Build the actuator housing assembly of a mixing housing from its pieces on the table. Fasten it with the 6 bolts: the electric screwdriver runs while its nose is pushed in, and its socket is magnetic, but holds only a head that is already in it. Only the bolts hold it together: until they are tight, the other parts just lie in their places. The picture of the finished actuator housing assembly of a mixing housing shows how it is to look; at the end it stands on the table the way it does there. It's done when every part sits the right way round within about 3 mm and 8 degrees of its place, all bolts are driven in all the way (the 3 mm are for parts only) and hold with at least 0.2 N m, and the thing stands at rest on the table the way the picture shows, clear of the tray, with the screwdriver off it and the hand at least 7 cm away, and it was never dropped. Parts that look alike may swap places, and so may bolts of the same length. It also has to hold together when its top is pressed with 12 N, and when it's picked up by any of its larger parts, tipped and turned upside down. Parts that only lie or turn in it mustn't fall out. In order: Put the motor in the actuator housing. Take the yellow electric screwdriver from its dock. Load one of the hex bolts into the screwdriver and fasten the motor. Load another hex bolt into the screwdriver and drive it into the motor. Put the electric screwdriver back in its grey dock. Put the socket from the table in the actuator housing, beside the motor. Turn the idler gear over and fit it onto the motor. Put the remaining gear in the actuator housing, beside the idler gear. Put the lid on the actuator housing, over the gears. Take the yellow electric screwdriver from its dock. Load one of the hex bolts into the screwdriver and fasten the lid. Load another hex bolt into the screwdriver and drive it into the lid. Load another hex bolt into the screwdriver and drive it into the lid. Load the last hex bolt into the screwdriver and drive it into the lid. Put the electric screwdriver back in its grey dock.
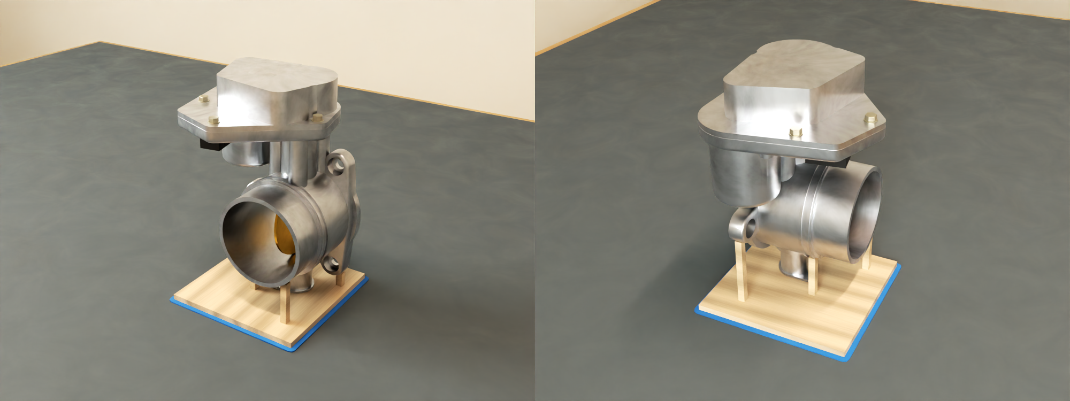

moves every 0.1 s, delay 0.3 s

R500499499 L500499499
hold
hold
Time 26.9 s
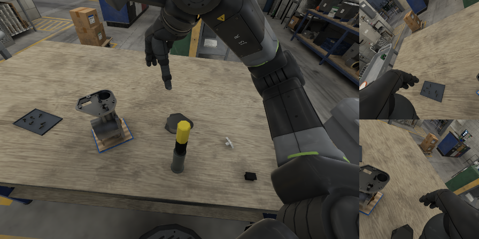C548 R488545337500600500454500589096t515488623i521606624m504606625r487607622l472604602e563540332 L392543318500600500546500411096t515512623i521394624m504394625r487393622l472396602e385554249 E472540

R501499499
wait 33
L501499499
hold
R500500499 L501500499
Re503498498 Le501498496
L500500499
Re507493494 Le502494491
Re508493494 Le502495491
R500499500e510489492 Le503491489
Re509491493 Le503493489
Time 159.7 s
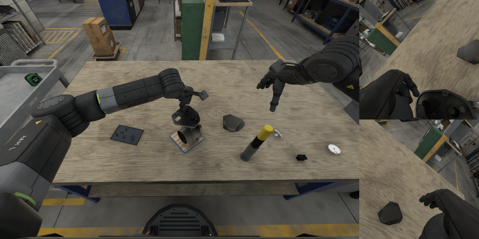C551 R576583350500600500500500600096t515488623i521606624m504606625r487607622l472604602e628554269 L505611364501600500460501408010t517471606i518436607m506457573r490460565l479461559e421568312 E500550

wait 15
L499502499
L498508499
L498513499
L498514499
L499511499
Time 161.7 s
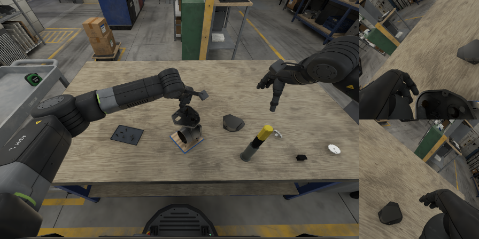C551 R576583350500600500500500600096t515488623i521606624m504606625r487607622l472604602e628554269 L505612364501600500460501408013t517473606i517433607m506457574r490460566l479461560e421568312 E500550

L500506499
hold
hold
Lt500499500i500501500
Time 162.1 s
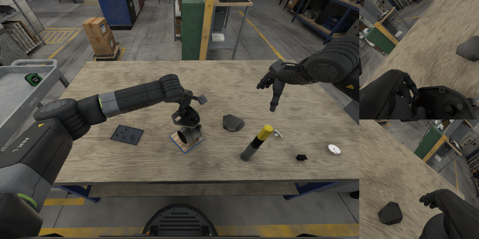C551 R576583350500600500500500600096t515488623i521606624m504606625r487607622l472604602e628554269 L505617364501600500460501408013t517473606i517433607m506457574r490460566l479461560e421571312 E500550

Lt500495500i500505500
hold
Li500505500
Li500505500
Lt500499500i500505500
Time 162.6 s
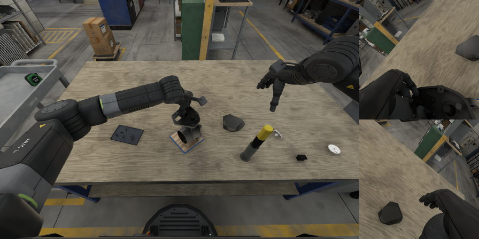C551 R576583350500600500500500600096t515488623i521606624m504606625r487607622l472604602e628554269 L505618364501600500460501408007t517469606i518437608m506457574r490460566l479461560e421571312 E500550

Lt500498500i500505500
Lt501500500i500501499
Lt501498499i501504498m500500499r500500499l500500499
Lt501494497i502506496m500500497r500500497l501500497
Lt501492496i502508495
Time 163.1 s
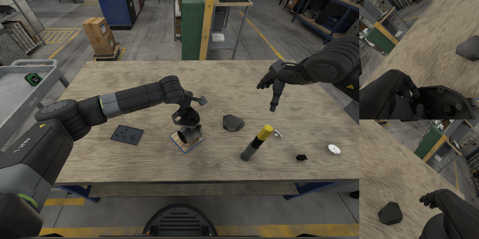C551 R576583350500600500500500600096t515488623i521606624m504606625r487607622l472604602e628554269 L505618364501600500460501408004t518468606i518441608m506457574r490460566l479461559e421571311 E500550

Lt500493497i501507496m500500497r500500497l501499497
Lt500492497i501509496m500500497r500500497l500500497
Lm500500497r500500497l500500498
Lm500500497r500500497l500500498
Lm500500497r500499497l500499498
Lm500500497l500499498
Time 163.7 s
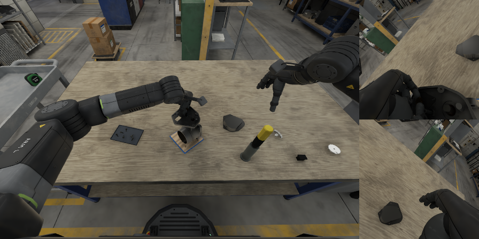C551 R576583350500600500500500600096t515488623i521606624m504606625r487607622l472604602e628554269 L505618364501600500460501408002t518466606i519442607m506457569r490460562l479461555e421571311 E500550

Lm500500497r500499498
Lm500499498l500499499
Lr499499498l500499499
Lm500499499
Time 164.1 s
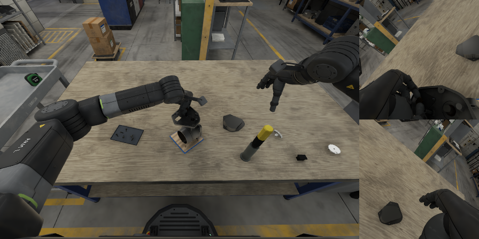C551 R576583350500600500500500600096t515488623i521606624m504606625r487607622l472604602e628554269 L505618364501600500460501408002t518466606i519442608m506457565r490459558l479460552e421571311 E500550

L499498499r499499499l500499499
L499497499r500499499
L499496499500507500500t501492496i501509496
L499496499500518500500
L499496500500520500500t501492496
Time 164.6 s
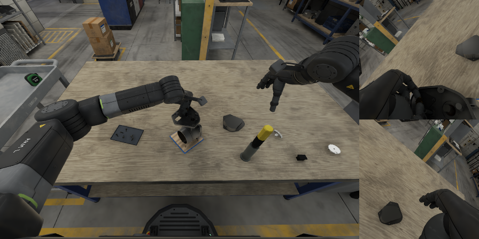C551 R576583350500600500500500600096t515488623i521606624m504606625r487607622l472604602e628554269 L505618364501600500460500408000t517465606i519444607m506455563r489458556l478458551e421571311 E500550

L499496500500513499500
L499497499i502508496
L499499499t501492496
L499500498
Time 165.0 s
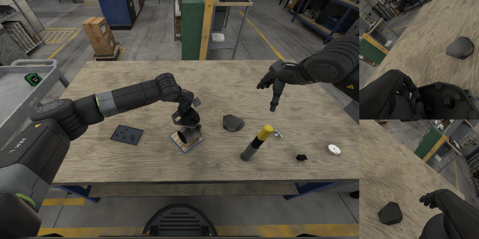C551 R576583349500600500500500600096t515488623i521606624m504606625r487607622l472604602e628554268 L505617364500600500442500418000t518464606i519445608m506455563r490457555l478458551e419570311 E500550

hold
Lt501491496i500508496
Lt502491496
L498499500500500501500
